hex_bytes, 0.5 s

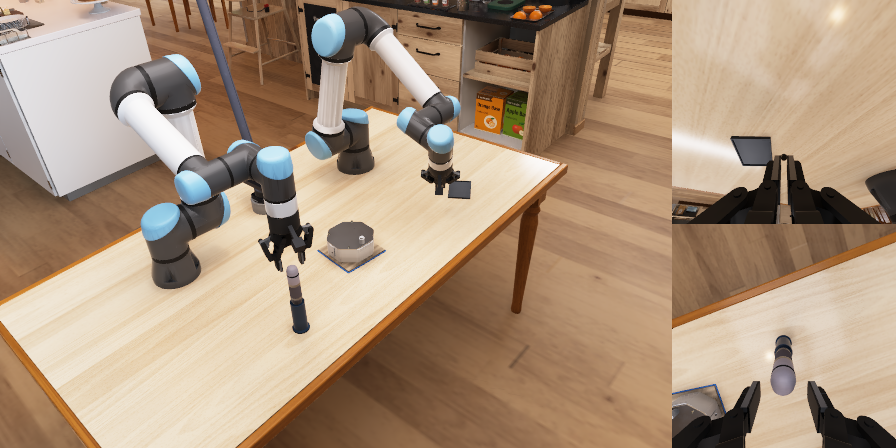R -179 855 1071, 0 100 0, -90 0 -44, 50. L 275 990 1600, 10 86 49, -98 0 19, 6. Camera 1093, -4 58 82, 100 8 0

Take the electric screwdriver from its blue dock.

8008008008008008006A4A35A1F65797AA75B4FEF9
